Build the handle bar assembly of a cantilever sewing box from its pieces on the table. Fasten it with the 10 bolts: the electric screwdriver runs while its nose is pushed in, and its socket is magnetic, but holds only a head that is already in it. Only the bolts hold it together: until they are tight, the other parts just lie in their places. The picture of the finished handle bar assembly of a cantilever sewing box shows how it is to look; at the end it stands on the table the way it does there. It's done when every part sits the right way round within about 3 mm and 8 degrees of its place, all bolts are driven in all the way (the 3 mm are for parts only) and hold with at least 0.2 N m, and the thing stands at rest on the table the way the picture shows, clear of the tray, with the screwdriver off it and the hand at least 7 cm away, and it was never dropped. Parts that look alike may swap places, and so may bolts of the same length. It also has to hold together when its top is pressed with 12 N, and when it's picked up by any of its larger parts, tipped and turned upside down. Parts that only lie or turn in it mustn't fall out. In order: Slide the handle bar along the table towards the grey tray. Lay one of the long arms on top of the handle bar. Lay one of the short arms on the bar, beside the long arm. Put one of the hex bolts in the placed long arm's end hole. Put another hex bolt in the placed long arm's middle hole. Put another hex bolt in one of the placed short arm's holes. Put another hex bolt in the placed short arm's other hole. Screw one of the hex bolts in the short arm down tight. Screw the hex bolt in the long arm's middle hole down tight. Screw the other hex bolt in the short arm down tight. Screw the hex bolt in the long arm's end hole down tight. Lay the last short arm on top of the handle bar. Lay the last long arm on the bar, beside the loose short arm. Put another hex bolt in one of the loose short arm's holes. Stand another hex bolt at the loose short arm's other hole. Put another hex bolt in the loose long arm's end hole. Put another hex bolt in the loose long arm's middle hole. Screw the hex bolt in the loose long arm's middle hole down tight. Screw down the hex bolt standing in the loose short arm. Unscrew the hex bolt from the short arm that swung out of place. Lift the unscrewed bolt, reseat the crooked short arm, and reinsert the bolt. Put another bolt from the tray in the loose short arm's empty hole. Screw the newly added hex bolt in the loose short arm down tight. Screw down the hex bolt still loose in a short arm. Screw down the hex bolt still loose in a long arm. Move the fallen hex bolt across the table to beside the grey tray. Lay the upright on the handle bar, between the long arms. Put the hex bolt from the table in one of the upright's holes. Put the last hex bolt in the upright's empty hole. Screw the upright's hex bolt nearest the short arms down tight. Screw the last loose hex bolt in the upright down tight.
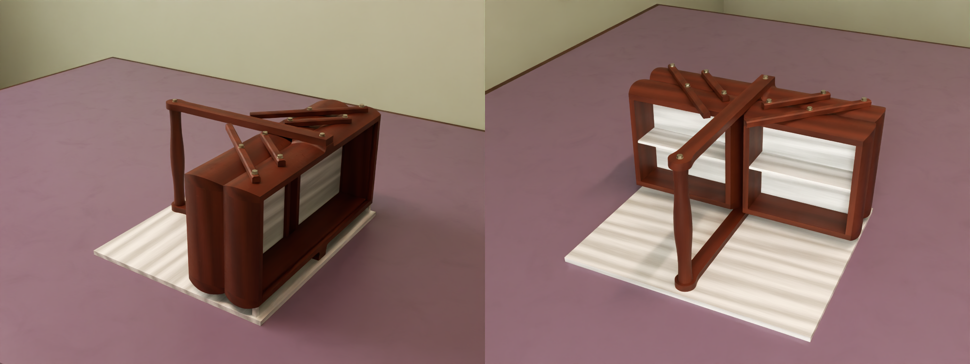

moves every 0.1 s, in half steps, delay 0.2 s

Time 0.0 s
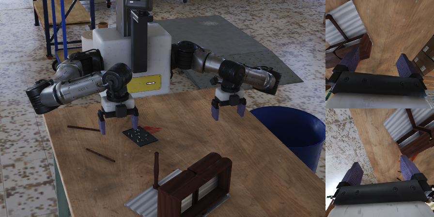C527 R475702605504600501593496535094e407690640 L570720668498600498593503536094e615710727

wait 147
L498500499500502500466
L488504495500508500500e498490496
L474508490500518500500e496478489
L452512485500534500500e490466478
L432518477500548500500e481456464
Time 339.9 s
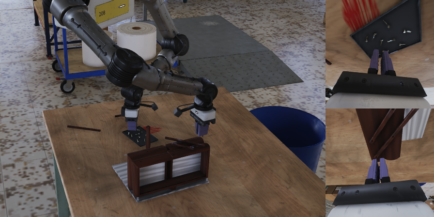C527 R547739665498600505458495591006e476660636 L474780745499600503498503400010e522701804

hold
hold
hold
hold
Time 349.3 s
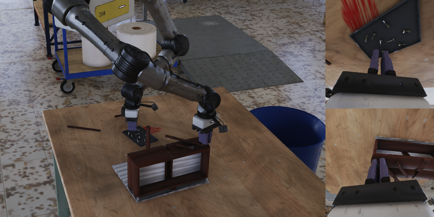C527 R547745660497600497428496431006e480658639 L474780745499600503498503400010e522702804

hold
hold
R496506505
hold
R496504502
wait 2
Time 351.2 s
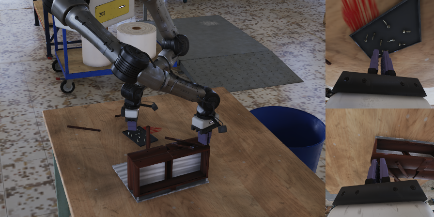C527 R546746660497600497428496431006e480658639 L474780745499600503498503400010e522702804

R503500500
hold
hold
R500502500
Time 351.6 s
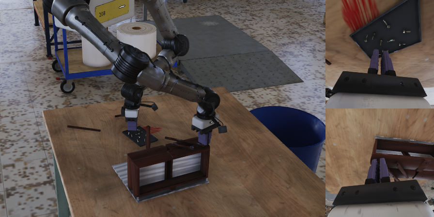C527 R546746660497600497428496431006e480658639 L474780745499600503498503400010e522702804

hold
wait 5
R501502498
hold
R501502498
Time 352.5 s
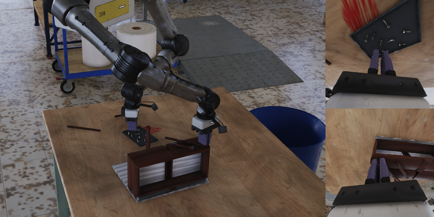C527 R546746660497600497428496431006e480658639 L474780745499600503498503400010e522702804

R501504498
R500506500
hold
R500504500500498500500
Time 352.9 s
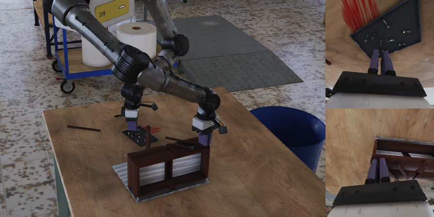C527 R546747659497600497428496431006e480659640 L474780745499600503498503400010e522702804

R503504500500476500500
R506504502500450500500
R505502504500436500500
R503502505501432498500
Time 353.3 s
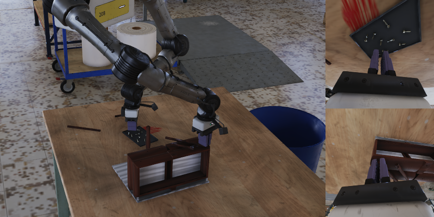C527 R547748660497600497437496422006e481659640 L474780745499600503498503400010e522702804

R503502505501432498500e506492502
R500502506501432498500
R502504504498432499500
R500504503500434500500
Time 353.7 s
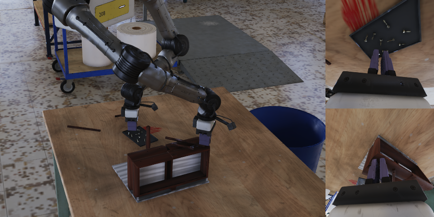C527 R548747660499600496488496401006e482658641 L474780745499600503498503400010e522702804

R502504501501454498500
R502504501501484498500
R503504497498534499500
R502504494498584499500e499502502
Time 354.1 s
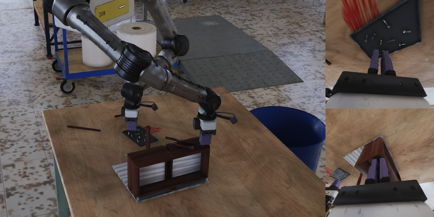C527 R548748660500600496521496402006e482658641 L474780745499600503498503400010e522702804

R502504494498608499500
R500504494500614500500
R497504495500616497500e492506493
R494502495500616497500
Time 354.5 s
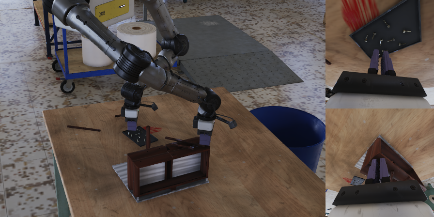C527 R547747660497600496461496408006e481659641 L474780745499600503498503400010e522702804

R494502495500616500500
R495504496500616500500
R494504498500616500500e494508498
R496504499500616500500
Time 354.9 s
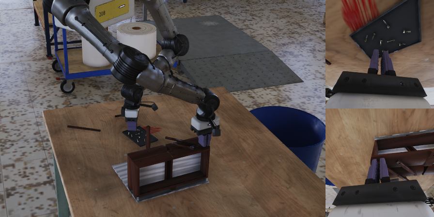C527 R546748660496600500405496470006e479660639 L474780745499600503498503400010e522702804

R496504502499614502500
R495504503499614502500
R495504506498616499500e491510498
R495502506498616499500
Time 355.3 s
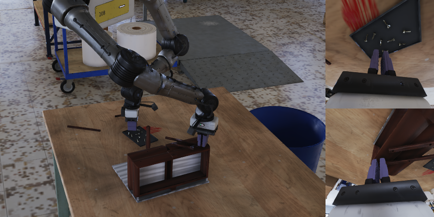C527 R545748662496600503415495552006e477662639 L474780745499600503498503400010e522702804

R496504507501616498500
R499504507501616498500e492514503
R500504506500614500500
R502504507502614501500
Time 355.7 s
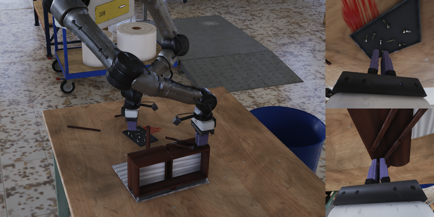C527 R546748663501600504484496599006e475665638 L474780745499600503498503400010e522702804

R503504505501614498500
R505504504500616500500e496516510
R506504502500614500500
R507504501500614500500
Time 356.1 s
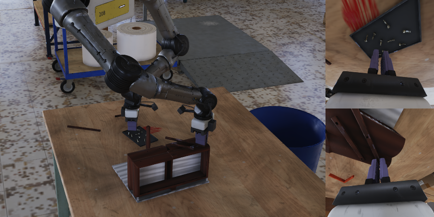C527 R548748663503600502572496569006e474668640 L474780745499600503498503400010e522702804

R508504499500616497500e498516511
R508504499498616499500
R508504497498614499500
R508504497498614499500e497516513
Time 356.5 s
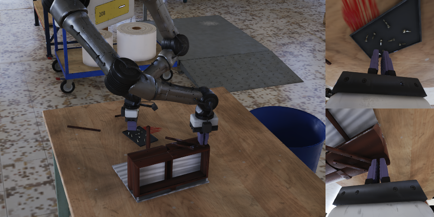C527 R549748662504600499599496490006e473671643 L474780745499600503498503400010e522702804

R507504495500614497500
R505502494501612498500
R504502495500576500500
R503504497500532500500
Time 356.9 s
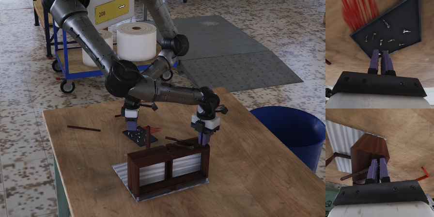C527 R549748660502600497559496419006e472675645 L474780745499600503498503400010e522702804

hold
R501502498498500499500
hold
hold
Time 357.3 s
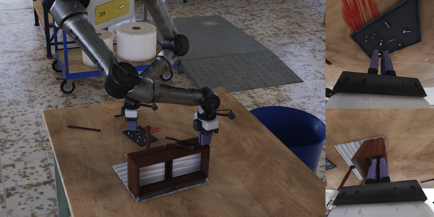C527 R549748660501600497547496412006e472676646 L474780745499600503498503400010e522702804

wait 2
R500498500
R500496500
hold
R500494500
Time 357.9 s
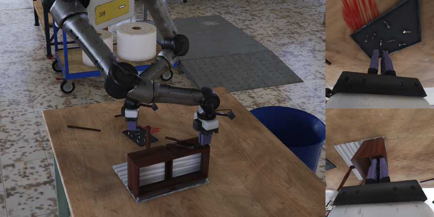C527 R548748660502600496547496412006e472676646 L474780745499600503498503400010e522702804

hold
L500500500
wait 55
R501498498500500500514 L500502500500500506500
R501498498500500500509 L502504501499498513500
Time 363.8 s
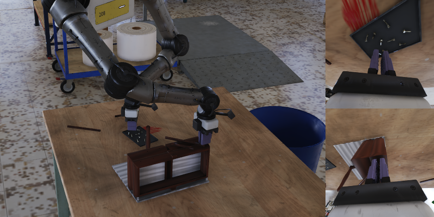C527 R548747660502600496547496412006e472676646 L474780745499600503498503400010e522702804

L504508501500494524500
L503514500500492540500
R497502500 L501518498500492545500
R499504502 L504518498501494535500
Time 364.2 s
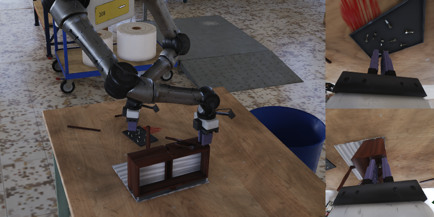C527 R549747660502600496547496412015e472676646 L474782746480598503501503400010e525700806

L503514497500496521500
L501510498499498510500
R497496500500494500500e501492493 L500506500
R498486499500484500500 L500504500
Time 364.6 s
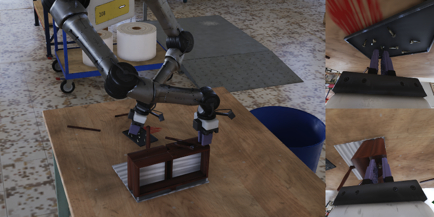C527 R549747660502600496547496412015e472676646 L475785745463593502504504400010e527699805

R500476497500478500500 L500504500
R498472499500472500500
R499476502500474500500 L500502500500500500497
R500484500500484500500
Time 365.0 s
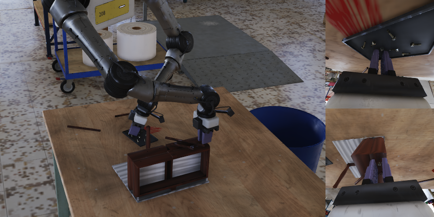C527 R548743660502600496561496421015e472673643 L475785745463593502504504400010e527699805

R502492501502492501500
L500502503
R500500503500498500500 L499502504500500500497
hold
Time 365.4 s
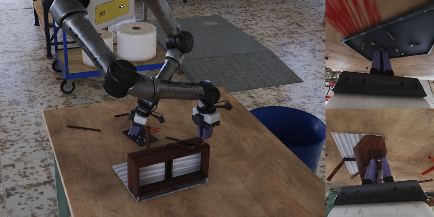C527 R549741660502600497567496426015e472672642 L475785745462593502504503400004e527699805

R498500499
hold
hold
L500502500501500498506
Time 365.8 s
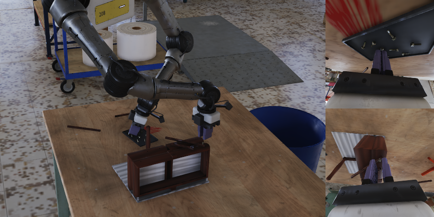C527 R549741660503600497567496426015e472672642 L475785745463593501504503400001e527699805

hold
L500502500500500500500
hold
hold
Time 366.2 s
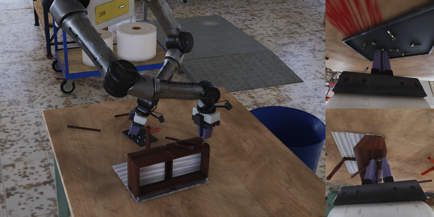C527 R549741660503600497567496426015e472672642 L475785745463593502504504400002e527699805

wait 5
R499500502500496500505
R497500503500488500500
R496502507500474500500
R494502510500456500500
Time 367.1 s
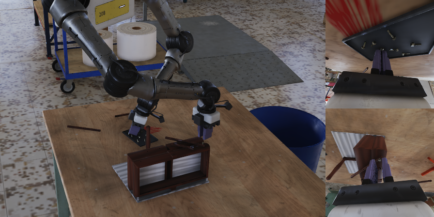C527 R549741661503600497569496428015e472672642 L475785745463593502504504400002e527699805

R489504512499442502500e502490491
R487504515497436500500
R488502516498436499500
R488504516499434502500
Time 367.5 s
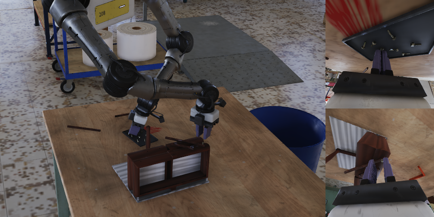C527 R547742663503600497590496456020e472671640 L475785745463593502504504400002e527699805

R488504516499434502500
R490504518499434502500e504488495
R488504516499434502500
R487504518499436502500
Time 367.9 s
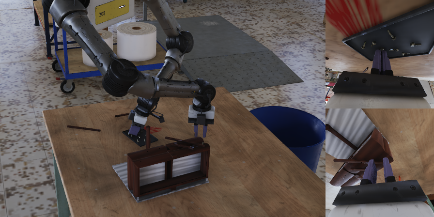C527 R545742668505600498599496511020e472670639 L475785745463593502504504400002e527699805

R484504518502436501500
R485504517502434501500e504490493
R485504517499434502500
R485504517499434502500
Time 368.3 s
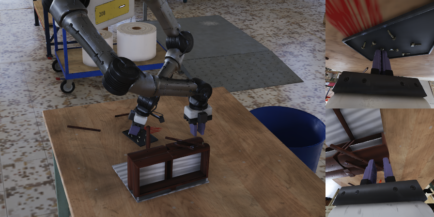C527 R543743672505600500586496551020e472668638 L475785745463593502504504400002e527699805

R485504517499434502500
R485504517499434502500e505488497
R484504518500436503500
R484504518500436503500
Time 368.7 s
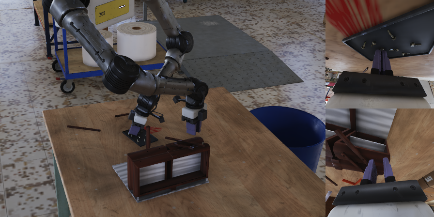C527 R539744677504600500550498587020e473666637 L475785745463593502504504400002e527699805

R483504517499434502500
R483502517499434502500e507486495
R483502517500434503500
R481502518500434503500
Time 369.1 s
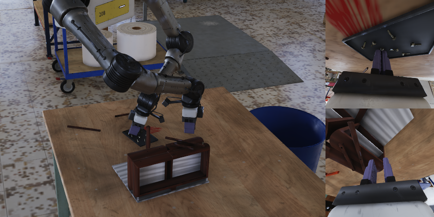C527 R534745682502600501497499600020e474664636 L475785745463593502504504400002e527699805

R481504518499434502500 L500496500
R481504518500434500500e508484499 L502484501
R483502517502436501500 L504472498500502497500
R483502517500436503500 L508462491497506492500
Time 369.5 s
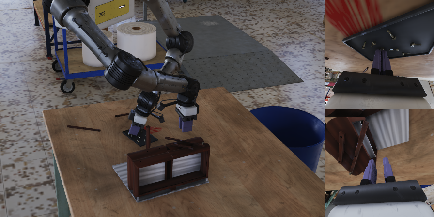C527 R530746686500600501454499589020e475661636 L475785745463593502504504400002e527698806

R480504517500434503500 L514460481492514479500
R480504517500434503500 L525468469488526465500
R481504515499434502500 L534476458483532456500
R481502515500434500500e514482502 L537478452481534452500
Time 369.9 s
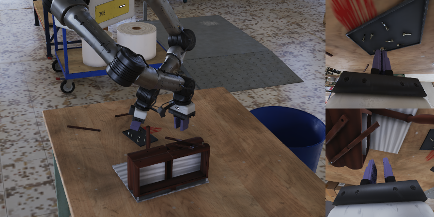C527 R524747690498600501414498551020e477659636 L478776742478597500493498400002e530697804

R480502517502434501500 L535478454481534449500
R480502517500434503500 L535476451480534447500
R478502516500436503500 L534472450478530449500
R478502516502436501500 L535472451476528449500
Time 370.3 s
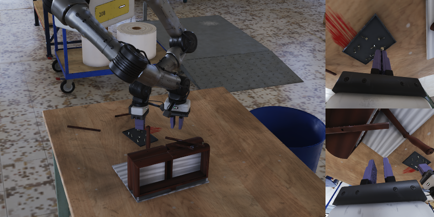C527 R520747693497600499400497503020e480655637 L486772732513598486465492407002e531697797

R478502516502436501500 L534470453473528449500
R478502516502438501500e515482508 L534468453473526449500e504498469
R478502516502444501500 L535468451473524449500
R485500511500456500500 L538466445470526447500
